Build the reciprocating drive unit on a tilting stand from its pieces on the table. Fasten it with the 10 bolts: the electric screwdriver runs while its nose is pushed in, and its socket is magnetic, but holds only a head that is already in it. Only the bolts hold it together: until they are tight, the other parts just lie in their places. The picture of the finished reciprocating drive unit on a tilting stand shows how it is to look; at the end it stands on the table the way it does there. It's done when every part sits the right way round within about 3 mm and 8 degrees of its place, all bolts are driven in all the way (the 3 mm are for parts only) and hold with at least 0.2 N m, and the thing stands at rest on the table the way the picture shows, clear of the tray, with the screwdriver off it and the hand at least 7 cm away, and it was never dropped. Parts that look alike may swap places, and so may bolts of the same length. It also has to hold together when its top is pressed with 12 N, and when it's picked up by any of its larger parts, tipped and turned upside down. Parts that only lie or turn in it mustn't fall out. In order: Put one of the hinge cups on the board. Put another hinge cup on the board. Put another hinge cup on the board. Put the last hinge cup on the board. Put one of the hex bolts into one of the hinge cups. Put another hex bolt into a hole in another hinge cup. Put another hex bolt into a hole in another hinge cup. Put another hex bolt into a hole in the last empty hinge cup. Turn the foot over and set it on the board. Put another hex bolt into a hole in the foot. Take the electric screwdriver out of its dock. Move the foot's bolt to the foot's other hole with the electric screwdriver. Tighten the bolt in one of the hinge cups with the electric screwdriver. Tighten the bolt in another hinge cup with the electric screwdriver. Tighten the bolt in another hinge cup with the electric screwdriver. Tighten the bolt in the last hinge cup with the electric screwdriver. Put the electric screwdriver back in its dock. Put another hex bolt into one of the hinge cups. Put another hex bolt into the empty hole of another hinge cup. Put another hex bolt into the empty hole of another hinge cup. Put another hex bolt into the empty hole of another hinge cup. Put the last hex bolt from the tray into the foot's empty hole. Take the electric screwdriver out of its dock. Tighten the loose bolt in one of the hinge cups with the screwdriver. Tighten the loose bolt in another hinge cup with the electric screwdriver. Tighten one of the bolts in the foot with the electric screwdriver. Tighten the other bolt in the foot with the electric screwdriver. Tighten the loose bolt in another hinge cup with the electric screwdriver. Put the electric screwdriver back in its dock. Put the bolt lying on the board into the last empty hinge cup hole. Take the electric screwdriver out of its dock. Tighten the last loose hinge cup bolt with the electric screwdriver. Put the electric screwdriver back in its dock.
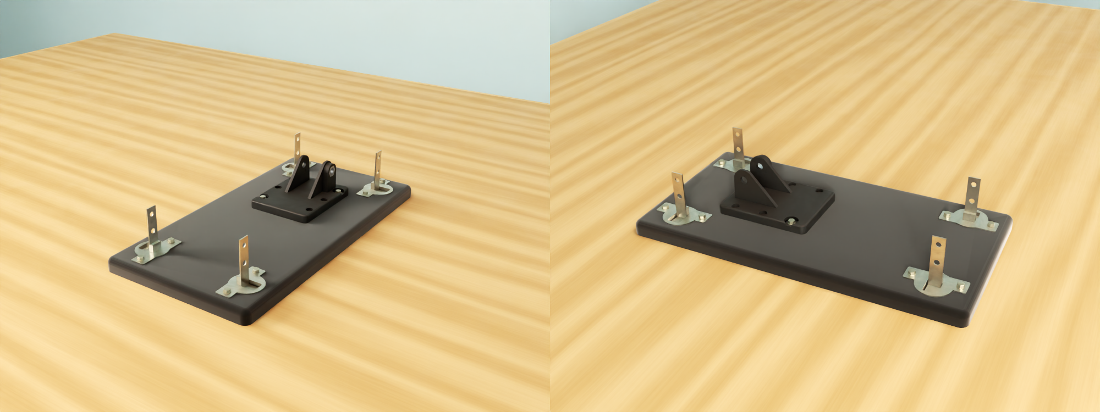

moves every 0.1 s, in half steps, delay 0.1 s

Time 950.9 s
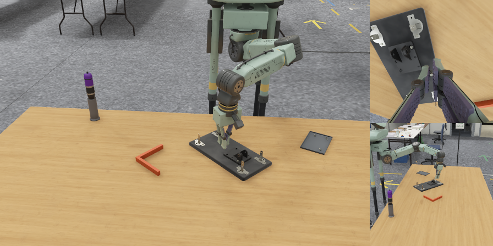C531 R541670500498599513415506447004e600604561

R558512459501456494500e504504499
R557514462499456494500
R558514465499454494500
R552522472499462494500
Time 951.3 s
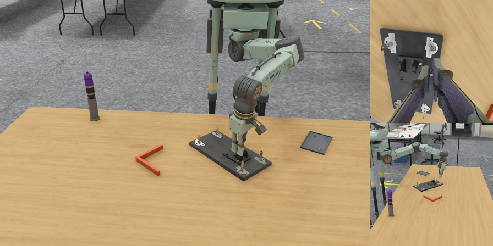C531 R551672494498599513433509426004e602605561

R544532474501468494500
R525542483501480496500
R511546490e499518496
R503542497498498500500
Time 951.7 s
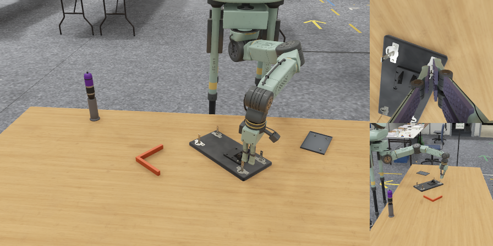C531 R558681489499599514446511416004e602610560

R500532498
R502520500
hold
hold
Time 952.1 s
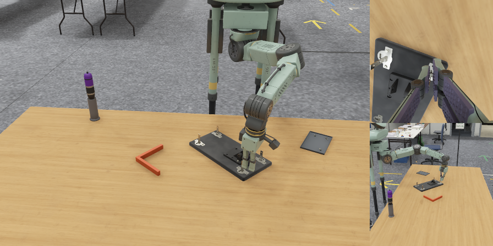C531 R558684489499599513447511416004e602612560

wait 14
R500504500
R500508498
R502512499
R502512500
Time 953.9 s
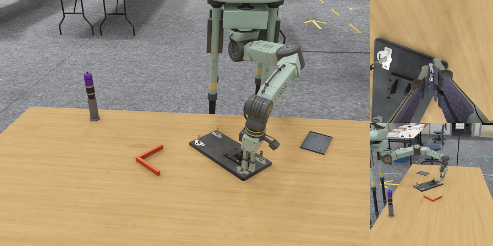C531 R558685489499599513447511416004e602613559

R500512500
R500510500
R500508500
R500506500
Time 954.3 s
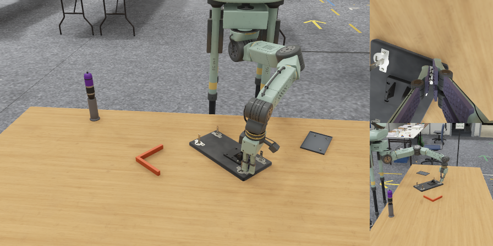C531 R558688489499599513446511416004e602614559

hold
R500502500
R500502500
hold
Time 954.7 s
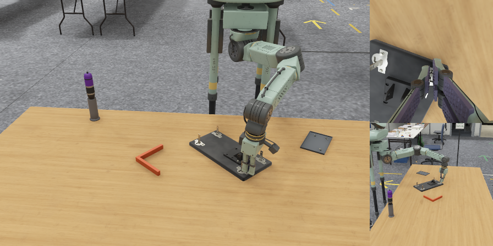C531 R558688489499599513446510416004e602614559

R500504500
R500506500
R500498500
hold
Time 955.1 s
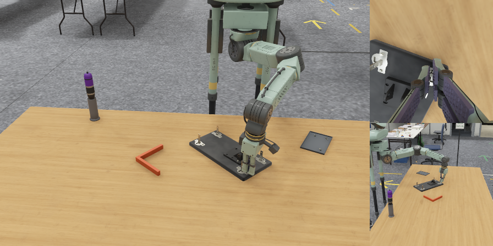C531 R558688489499599513446510416004e602614559

hold
hold
hold
hold
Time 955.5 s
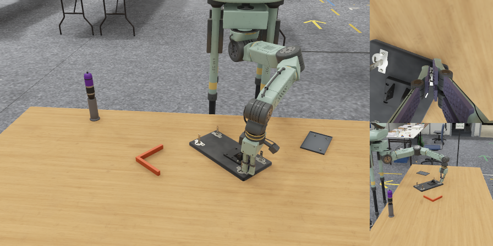C531 R558688489499599513446511416004e602614559

R502498500
hold
R500500500
hold
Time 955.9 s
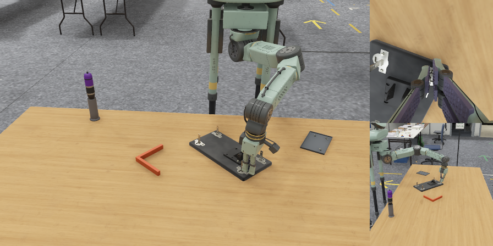C531 R558688489499599513446510416004e603614559

R500502498
hold
hold
hold
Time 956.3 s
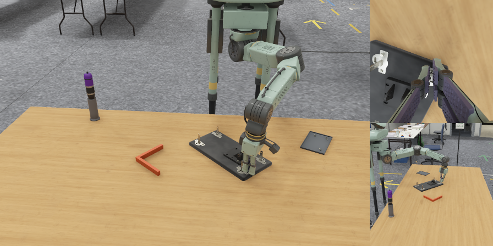C531 R558688489499599513446511416004e602614559

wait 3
R500500502
hold
R500502502
R498502501
hold
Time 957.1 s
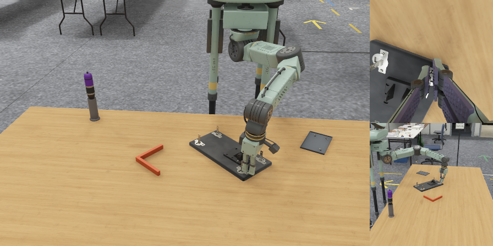C531 R558688489499599513447510416004e603614559

R498500501
hold
R500502500
R502502499
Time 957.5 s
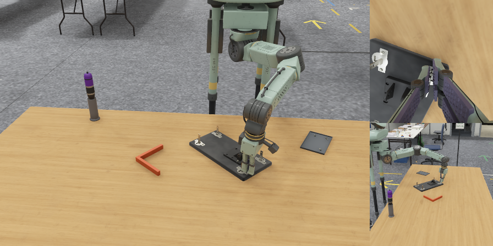C531 R558688490499599513446510416004e603614559

hold
R500502498
hold
R498500500
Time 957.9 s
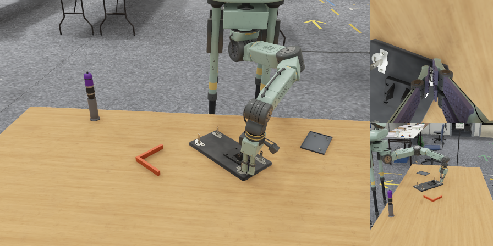C531 R558688489499599513447511416004e603615559

hold
hold
R498500501
hold
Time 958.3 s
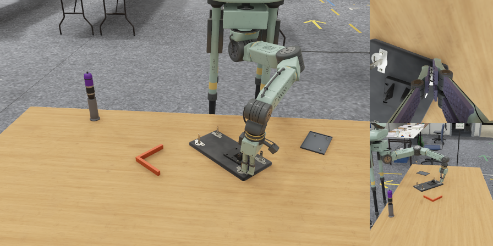C531 R557688490499599513446511416004e602615559

R500502502
R502502500
hold
R502502500
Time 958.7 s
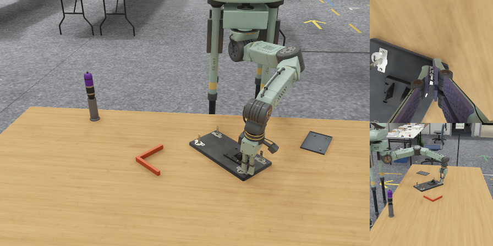C531 R558688490499599513446510416004e603615559

hold
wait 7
R500504498
R500506498
hold
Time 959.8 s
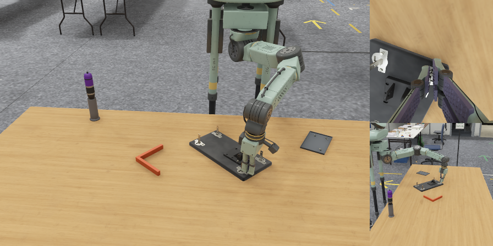C531 R558688489499599513446510416004e603615559

R500508500
hold
R500500500
R500498500
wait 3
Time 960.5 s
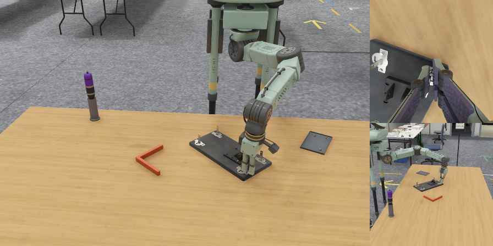C531 R558688490499599513446511416004e603615559

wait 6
R500500502
R500502502
R500502502
hold
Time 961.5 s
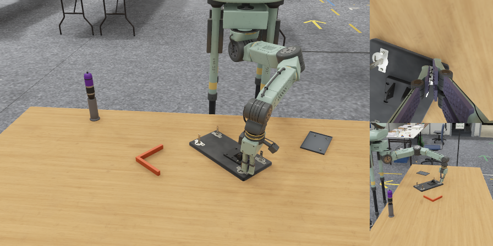C531 R558688490499599513447510416004e603615559

R502500500
hold
hold
hold
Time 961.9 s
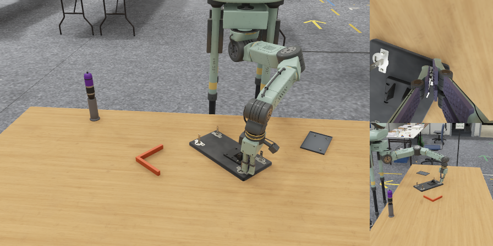C531 R558688490499599513447511416004e603615559

R500500498
R501500496
hold
R499502498
hold
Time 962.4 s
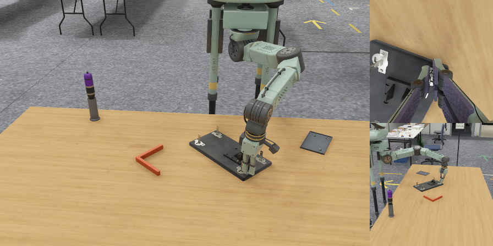C531 R558688489499599513446511416004e603615559

R498500500
hold
R498498501
hold
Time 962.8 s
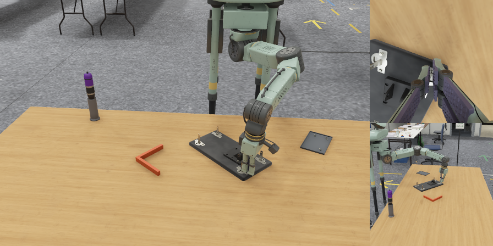C531 R558688489499599513446511416004e602615559

R500500502
hold
R502502500
hold
hold
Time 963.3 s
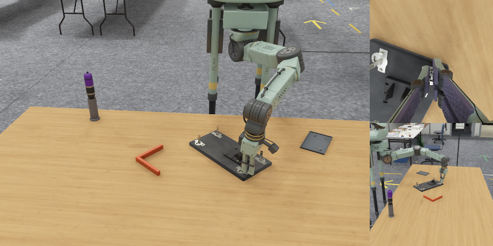C531 R558688490499599513446510416004e603615559

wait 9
R500504500
R500506500
R500508500
R500510498
R500500500
R500498500
hold
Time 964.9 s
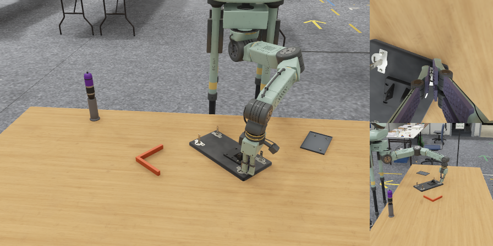C531 R558688489499599513446511416004e603615559

hold
hold
hold
hold
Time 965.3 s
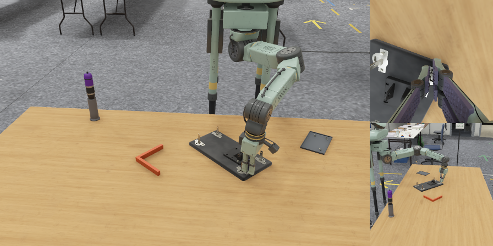C531 R558688489499599513446511416004e603615559

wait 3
R500498500
R500494500
R500490500
R500486500
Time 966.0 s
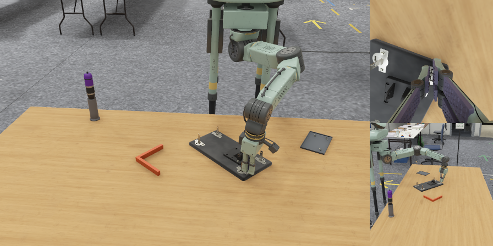C531 R558687489499599513446511416004e603615559

R500484500
R500488500
hold
hold
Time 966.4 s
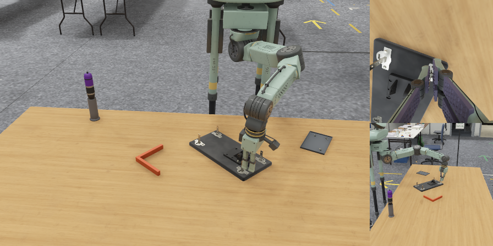C531 R558685489499599513446510416004e603614560

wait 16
R500502500500500502500
R502506499
R502510499
R500510500
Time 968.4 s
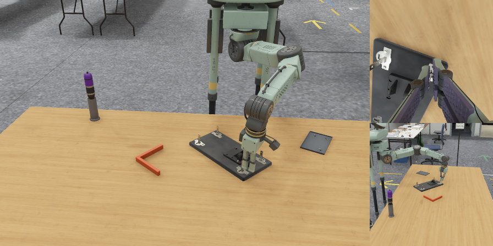C531 R558686489498599513446510416004e603614560

R500510500
R500506500
R500504500
R500504500
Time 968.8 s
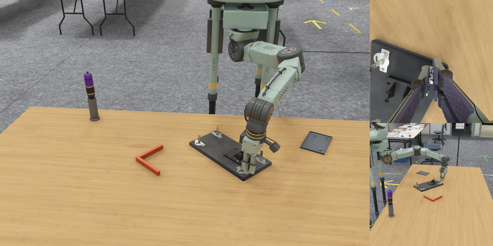C531 R558687489498599513446510416004e603615559

hold
hold
R500502500
hold
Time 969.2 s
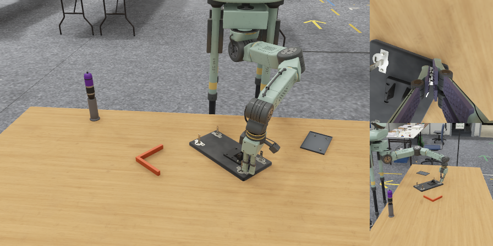C531 R558688489498599513446510416004e604616559

R502504500
hold
R500502500
R498502500
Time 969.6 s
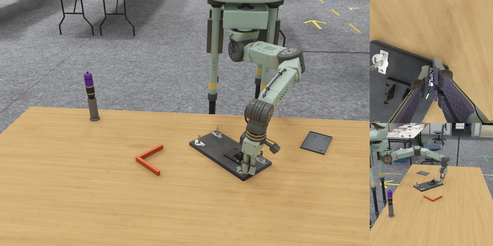C531 R558688489498599513446510416004e604616559

R497504497
R498506500
R500498500
hold
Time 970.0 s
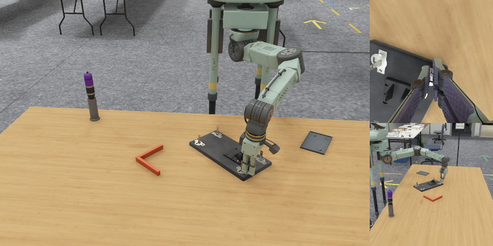C531 R558689489498599513446510416004e603616559

hold
hold
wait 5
R500498500
hold
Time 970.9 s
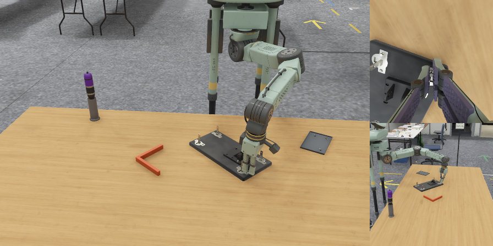C531 R558688489498599513446510416004e603616559

R500500502
hold
R498502500
R498500500
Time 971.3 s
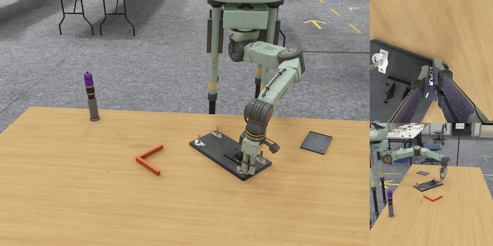C531 R558688489498599513446510416004e604616559

R498500501
R499500504
R501502502
R504502501
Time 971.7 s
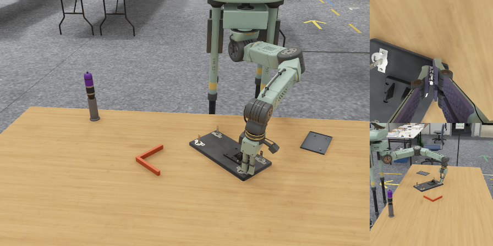C531 R558688490498599513446510416004e604616560

hold
R500500498
hold
hold
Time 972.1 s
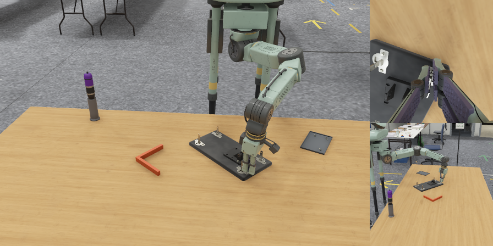C531 R558688490498599513446510416004e604616559

R500500498500500498500
R498500500
hold
R498498501
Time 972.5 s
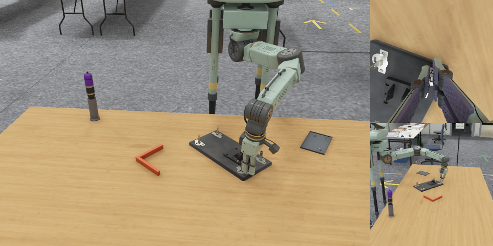C531 R558688489499599513446511416004e603616559

hold
hold
R502500500
hold
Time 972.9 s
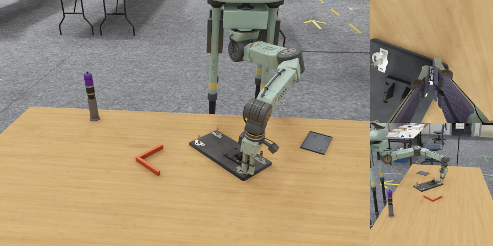C531 R558688490499599513446511416004e603616559

hold
R500502500
hold
hold
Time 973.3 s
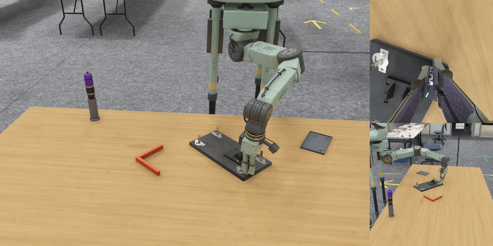C531 R558688490499599513446511416004e603616559

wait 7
R500504500
R500506500
R500508500
R500510500
R500500500
R500498500
hold
